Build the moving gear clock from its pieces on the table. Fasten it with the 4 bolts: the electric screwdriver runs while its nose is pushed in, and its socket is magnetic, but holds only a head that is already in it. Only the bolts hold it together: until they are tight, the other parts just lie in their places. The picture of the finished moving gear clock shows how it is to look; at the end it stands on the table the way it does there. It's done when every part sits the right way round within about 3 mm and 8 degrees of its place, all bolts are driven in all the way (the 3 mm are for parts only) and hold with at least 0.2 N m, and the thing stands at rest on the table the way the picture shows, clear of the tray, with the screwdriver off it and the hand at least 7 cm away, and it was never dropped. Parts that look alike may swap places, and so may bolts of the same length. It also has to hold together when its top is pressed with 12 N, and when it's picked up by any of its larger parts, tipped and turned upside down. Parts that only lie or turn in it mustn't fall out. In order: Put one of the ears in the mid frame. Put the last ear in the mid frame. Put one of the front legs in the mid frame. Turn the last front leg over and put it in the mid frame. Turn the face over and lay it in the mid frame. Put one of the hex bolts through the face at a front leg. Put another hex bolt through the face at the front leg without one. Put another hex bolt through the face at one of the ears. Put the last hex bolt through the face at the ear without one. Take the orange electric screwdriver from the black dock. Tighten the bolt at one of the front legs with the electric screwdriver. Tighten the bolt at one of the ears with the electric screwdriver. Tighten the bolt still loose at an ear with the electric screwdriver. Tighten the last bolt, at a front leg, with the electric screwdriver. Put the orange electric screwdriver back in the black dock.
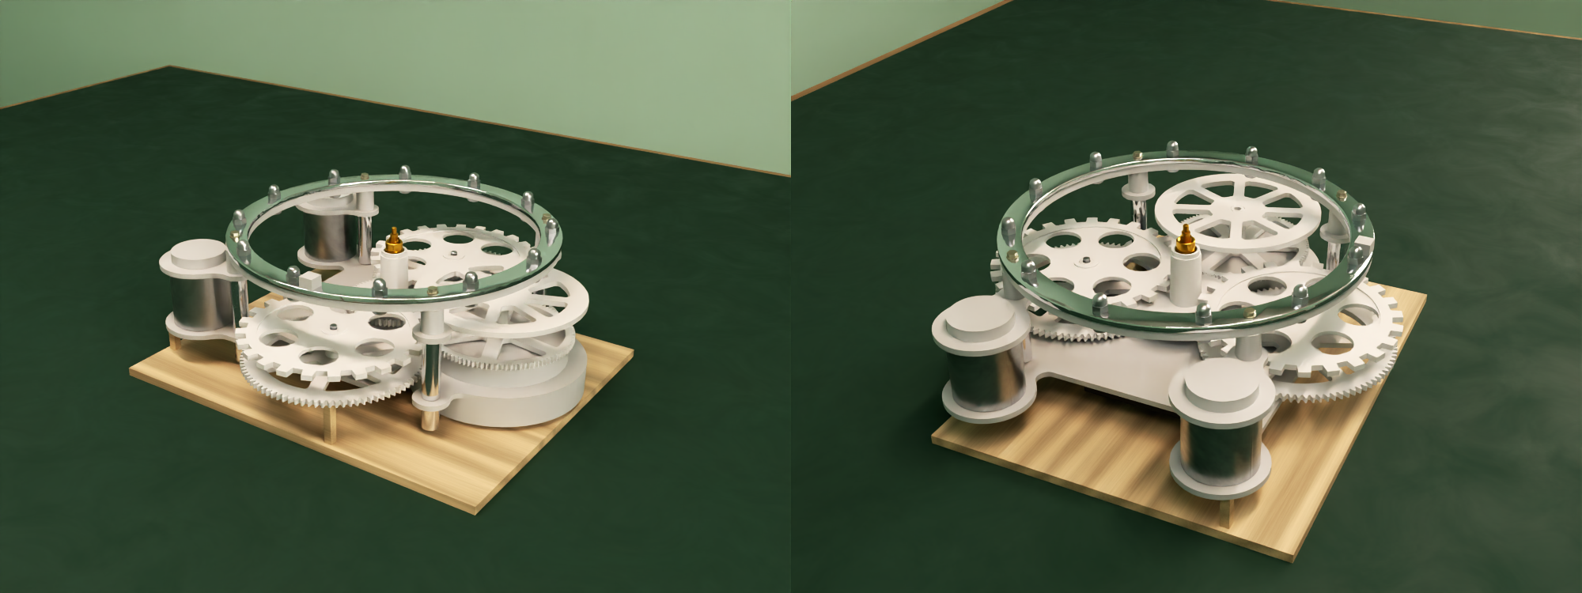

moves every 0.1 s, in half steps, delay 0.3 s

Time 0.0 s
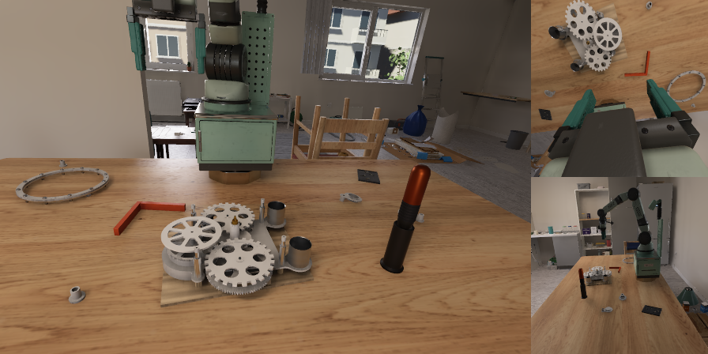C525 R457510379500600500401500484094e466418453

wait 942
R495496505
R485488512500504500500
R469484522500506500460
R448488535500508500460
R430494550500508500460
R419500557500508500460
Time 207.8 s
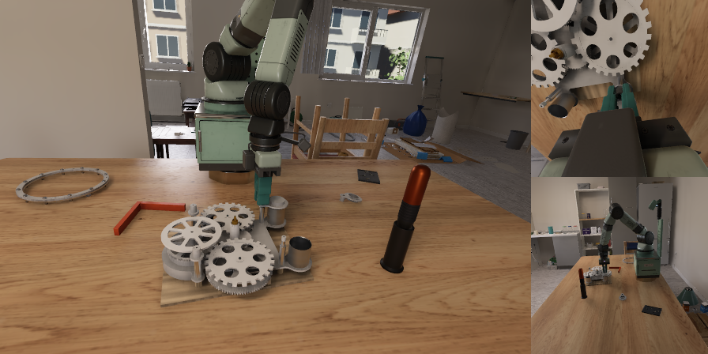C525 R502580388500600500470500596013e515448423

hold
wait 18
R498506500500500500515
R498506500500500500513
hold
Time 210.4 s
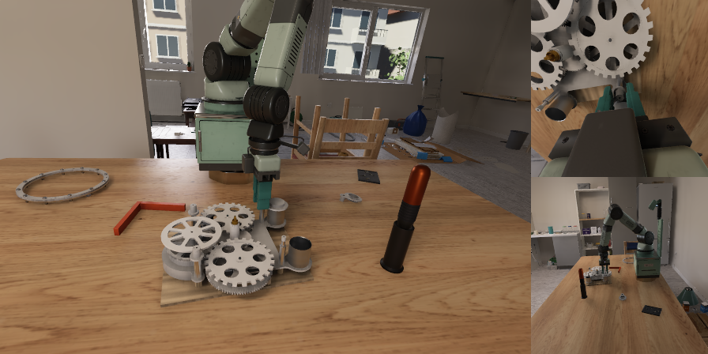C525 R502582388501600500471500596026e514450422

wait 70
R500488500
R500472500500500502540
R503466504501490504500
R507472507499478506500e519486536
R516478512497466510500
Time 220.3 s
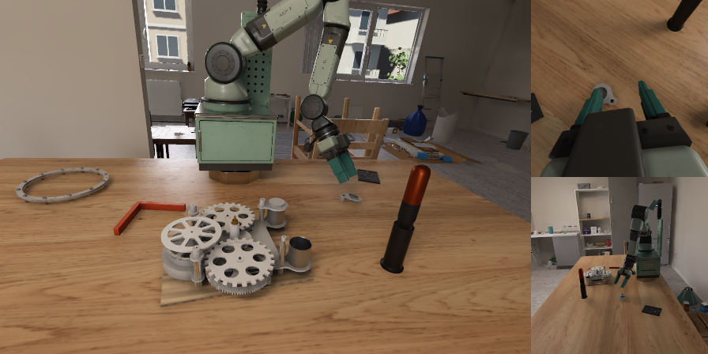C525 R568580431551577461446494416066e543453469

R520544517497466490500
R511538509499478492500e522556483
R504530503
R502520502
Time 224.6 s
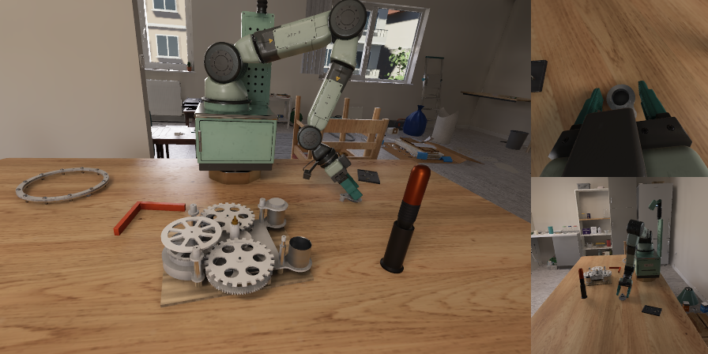C525 R578595438571568483483493402066e554476462

hold
hold
R500500500500500500497
hold
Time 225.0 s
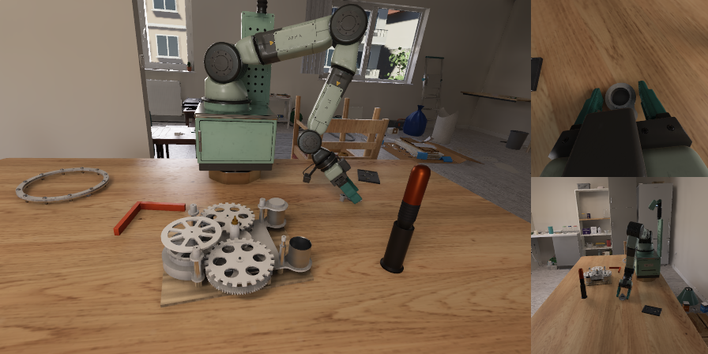C525 R578598438571568483483493402066e555479462

hold
R500500500500500500497
hold
R500500500500500500497
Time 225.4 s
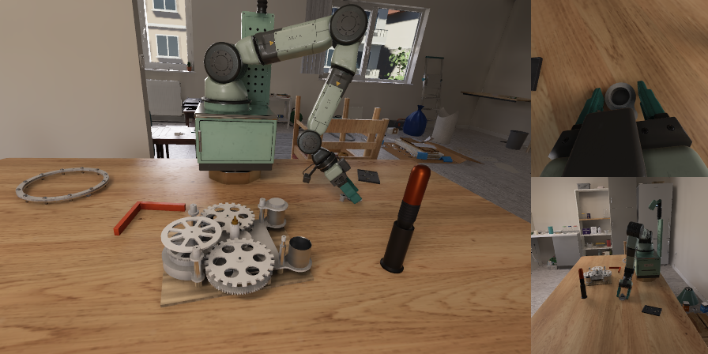C525 R578598438571568483483493402063e555479462

hold
R500500500500500500497
hold
R500500500500500500497
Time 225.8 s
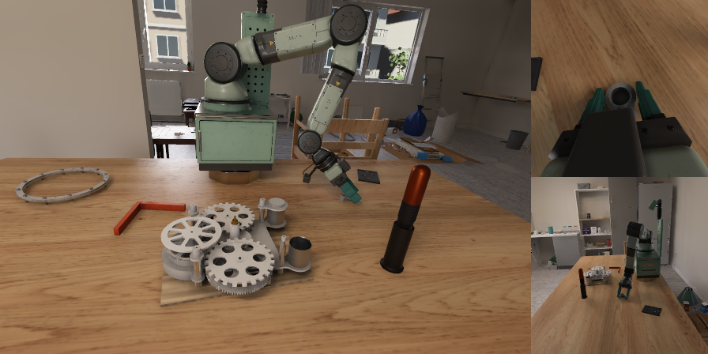C525 R578598438571568483483493402057e555479462

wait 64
R500498500
R498486500501500504500
R492472501501500510500
R475464507503500524500
R453462512507500537500
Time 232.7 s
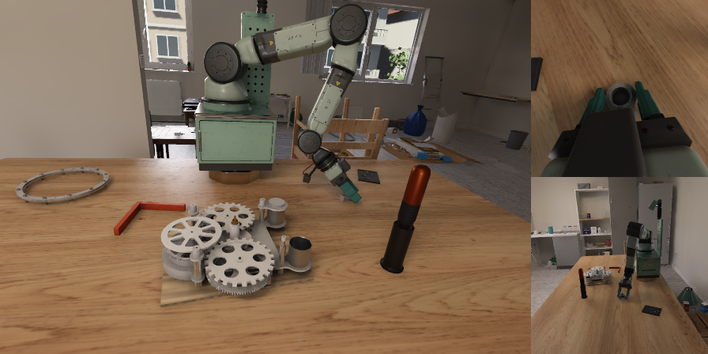C525 R578597438571568483483493402055e555479462

R431468515509500549500
R417478515509500555500
R415482515510500559500
R419486513508502559500
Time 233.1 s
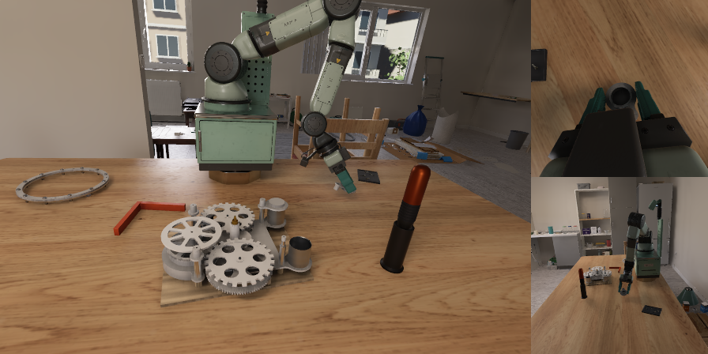C525 R571590440556582486485493401055e549465464

R430490507508500559500
R442494502510500559500
R455498494510502561500
R468502490510500559500
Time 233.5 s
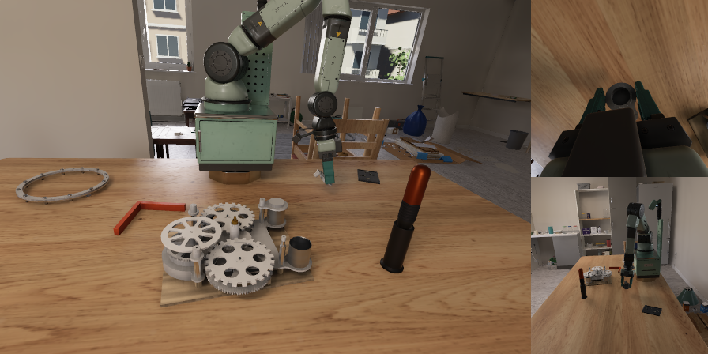C525 R553586443517598491487493401055e538449462

R478504487510500559500
R488506483510502559500
R501512478510502559500
R511518474510500557500
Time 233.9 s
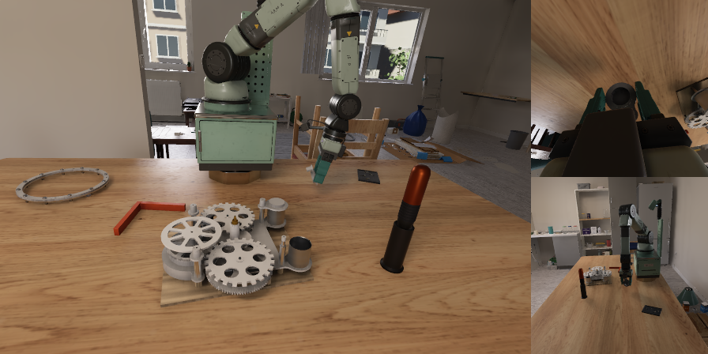C525 R544586442474596498490495401055e534450447

R515522476509500553500
R515526478508500547500
R513532480507500539500
R509534489504500530500
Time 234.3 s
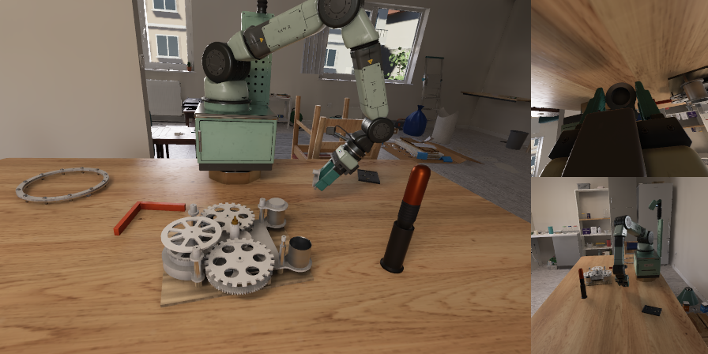C525 R545589437436577505490498400055e543468440

R503530496502500518500
R502524500
R506516497500500498500
R510510497497500492500
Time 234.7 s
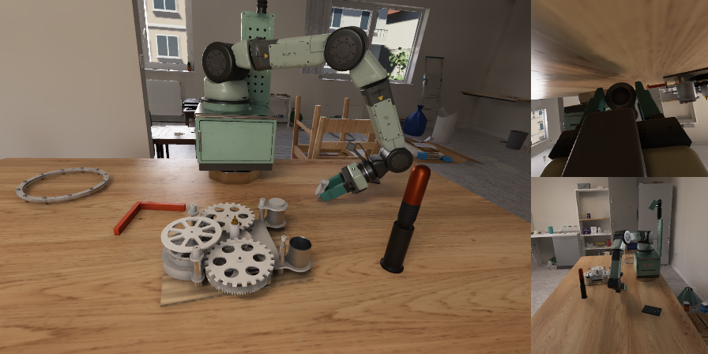C525 R548595434418557508490500400055e550492439

R510506499498500482500
R508504499496500472500
R508504499497500466500
R508504499497500464500
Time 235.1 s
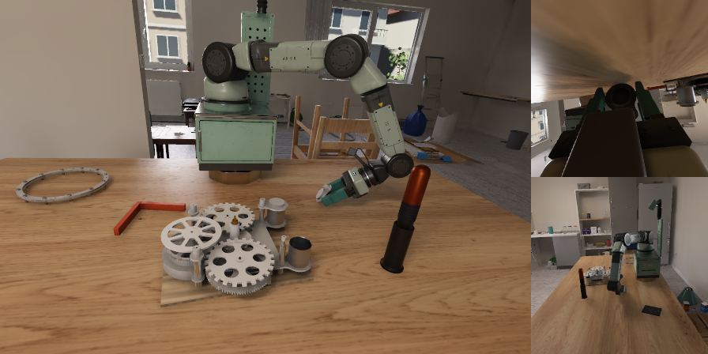C525 R549598434420559508490500401055e551497439

R508506499497500464500
R508506501495500464500
R508504501495500462500
R508504501497500462500
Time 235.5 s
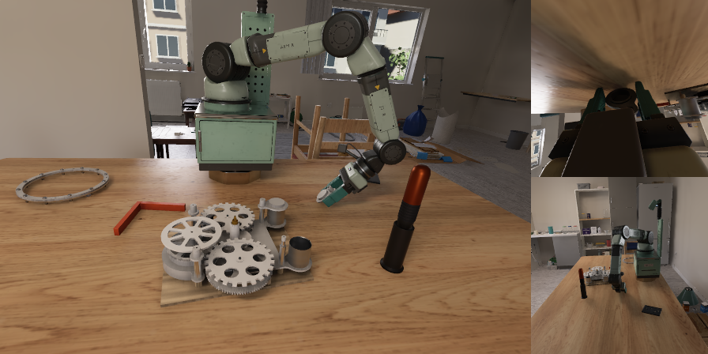C525 R551599433437577507490500400055e548484437

R508504499497500464500
R508504499497500464500
R506504501497500464500
R504504499497500464500
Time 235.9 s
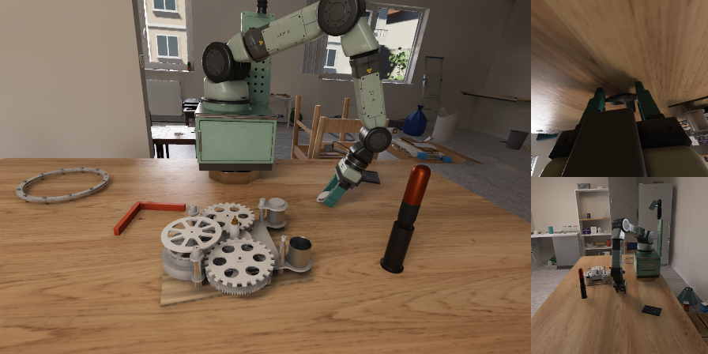C525 R553600433460591504490500400055e543473436

R504504499496500466500
R506504499496500470500
R504504499499500478500
R502504500500500486500
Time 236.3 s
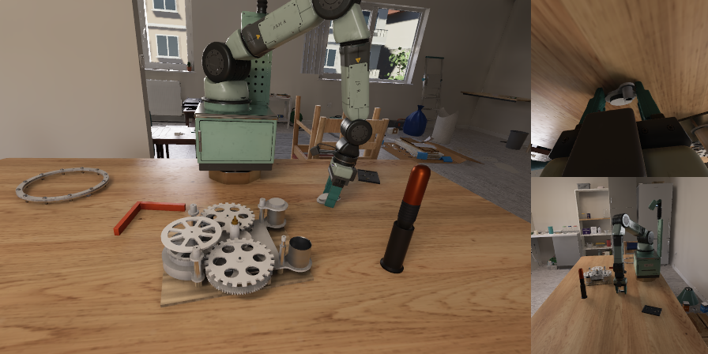C525 R554601433485599502490500400055e539465436

R500504500499500494500
hold
hold
hold
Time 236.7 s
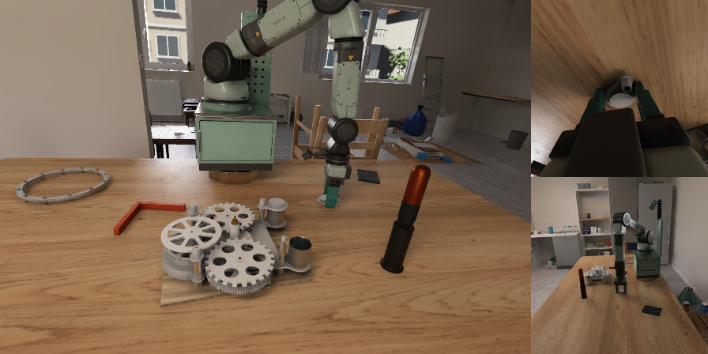C525 R555602433500600500490500400055e538463437

hold
hold
hold
R500500500500500500509
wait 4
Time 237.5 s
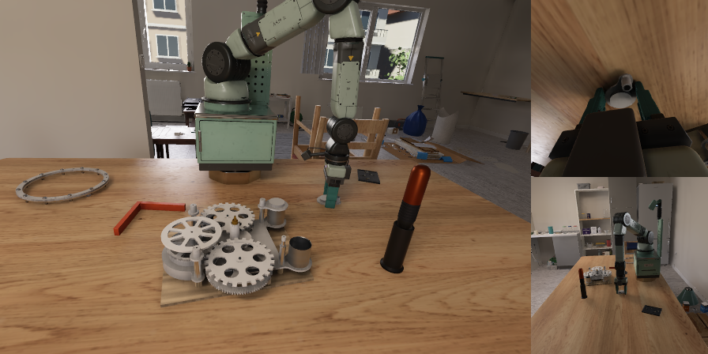C525 R555602433500600500490500400055e539463438

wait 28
R506494497500502500500
R511486492500504500500
R513486492500510500500
R511494494500518500500
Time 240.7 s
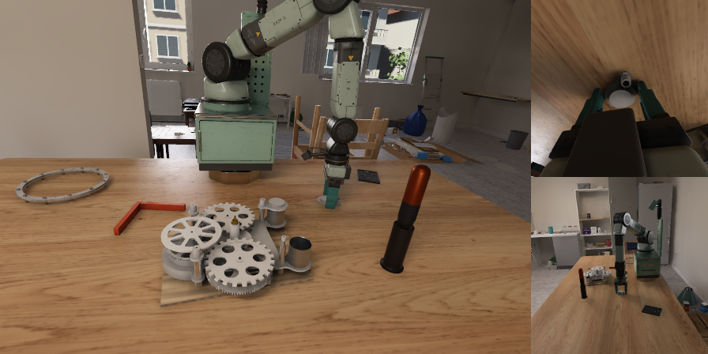C525 R555602433500600500490500400064e539463438

R510500497500524500500
R507500495500524500500
R505500495500524500500
R505500495500524500500
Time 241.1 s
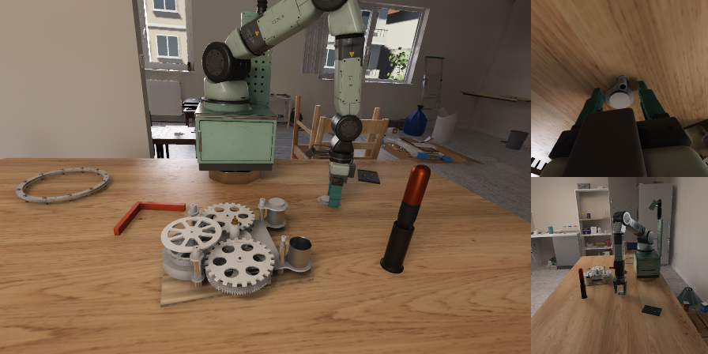C525 R557599432500600500480500402064e537461437

R506500497500524500500
R505500495500524500482
R507502493500516500500
R513502490
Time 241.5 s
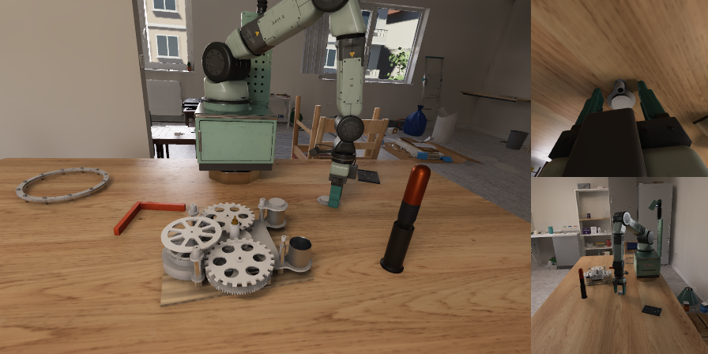C525 R559599431500600500463500407064e538462437

R511502492500502500500
hold
hold
R500500500500500500460
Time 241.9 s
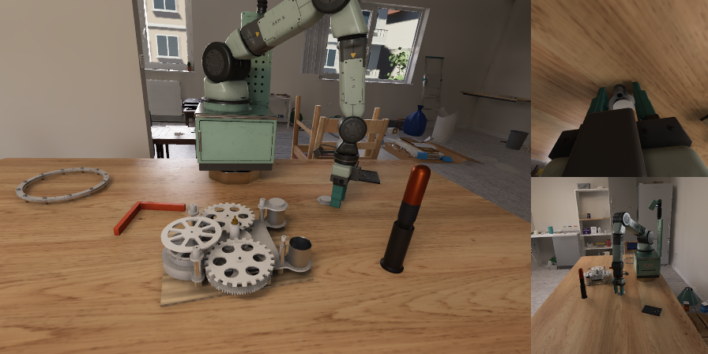C525 R561600429500600500454500411046e538463437

R500500500500500500460
R500500500500500500468
hold
hold
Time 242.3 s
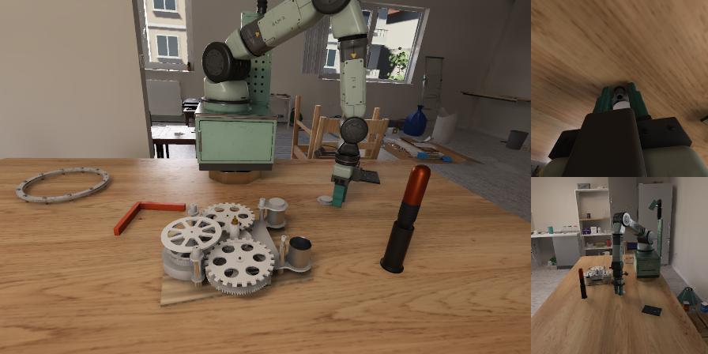C525 R561600429500600500453500412025e538463436

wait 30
R500492500
R500476502
R497456496500510500500
R492438485500526500500
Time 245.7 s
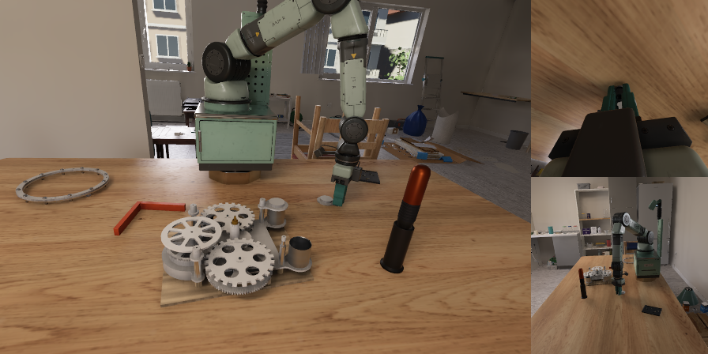C525 R561600429500600500453500412013e538463436

R484430470500540500500
R472434453500550500500
R462444441502556500500
R459454435502558500500
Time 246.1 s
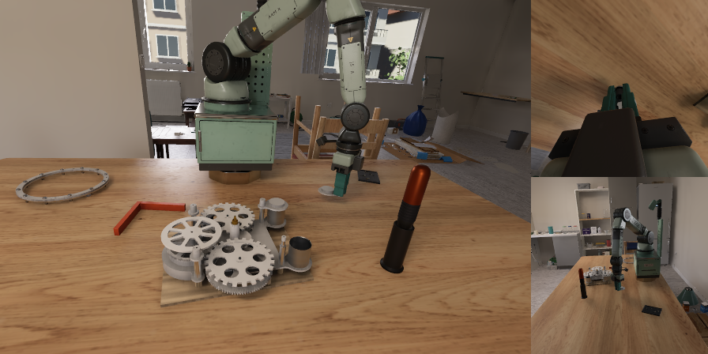C525 R560589427500600500442500418013e534455437

R457458431500558502500
R454462427500558502500
R452466426500558500500
R453472423500558500500
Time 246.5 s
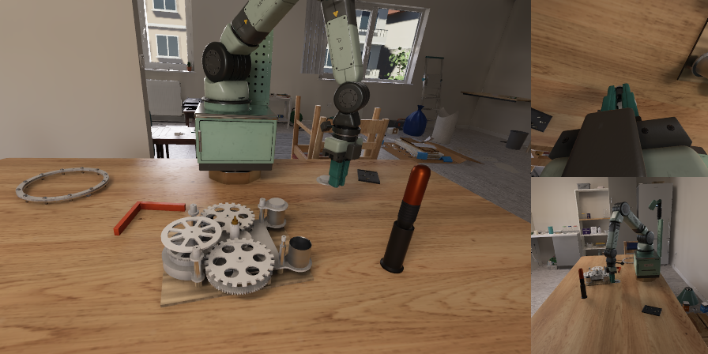C525 R552577414500600500414501449013e522446434

R455478423500558500500
R453480420498558500500
R449484420498558500500
R448488424500558500500
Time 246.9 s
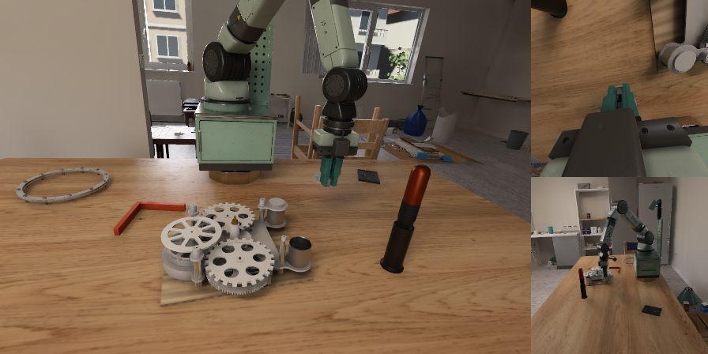C525 R541570398500600501400500490013e514442430

R448492424500560500500
R450498426500558500500
R452502426500556500500
R454502425500556500500
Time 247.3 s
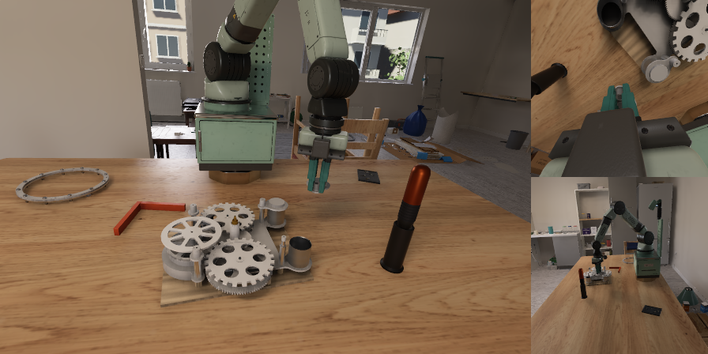C525 R530567381500600500406500534013e509442425

R456504427500558500500
R457506431498558500500
R462510441498552500500
R472516453500546500500
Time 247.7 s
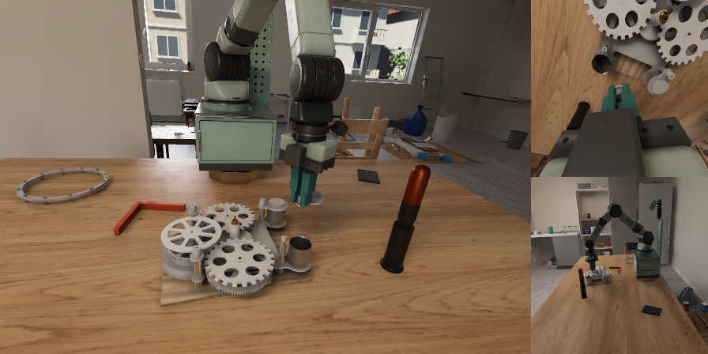C525 R520567365500600500429500571013e506447419

R482522468500538500500
R489526481500528500500
R497526490500516500500
R499526496
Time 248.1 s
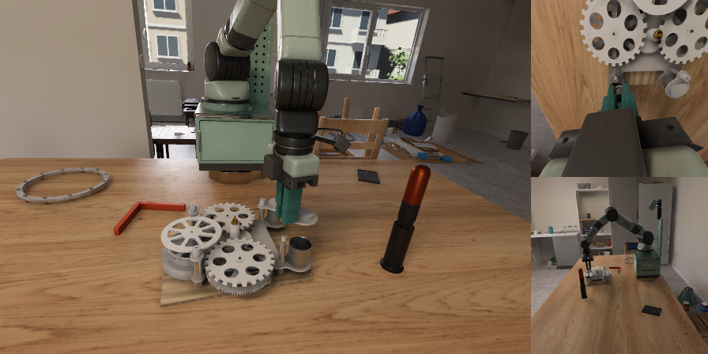C525 R513570354500600500460500592013e506453412

R502518502
hold
R500502500
hold
